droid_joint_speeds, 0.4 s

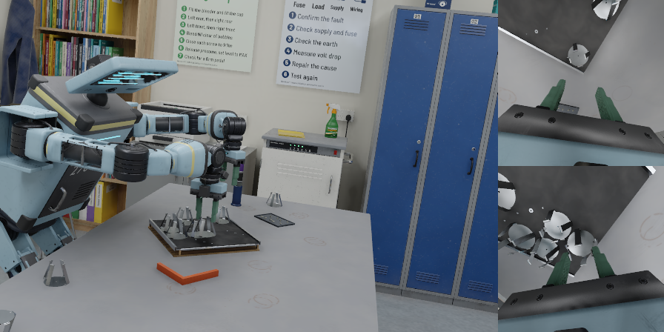R joints 116 2 -88 72 -94 91 -20, 537 48 115, 1 0 -100, 100 0 1, 43. L joints 122 60 -85 104 -87 97 -74, 501 334 182, 0 0 -100, -88 48 0, 58. Torso joints 370. Base. Camera 1172 -1568 649, -29 94 -20, 94 32 11

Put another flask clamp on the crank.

[-0.01, 0.00, -0.01, 0.00, -0.01, -0.01, 0.00, 0.70, 0.00, 0.00, 0.00, 0.00, 0.00, 0.00, 0.00, 0.48, 0.000, 0.000, 0.000, 0.000]
